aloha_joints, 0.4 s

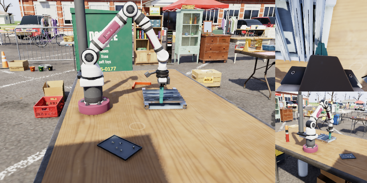R joints 8 37 113 -9 35 -8, 367 -52 41, 0 0 -100, -15 -99 0, 0. Camera 49 -1078 455, 17 93 -32, 98 -18 0
[0.141, 0.646, 1.971, -0.154, 0.604, -0.146, 0.00]

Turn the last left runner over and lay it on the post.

[0.141, 0.647, 1.970, -0.156, 0.606, -0.145, 0.19]
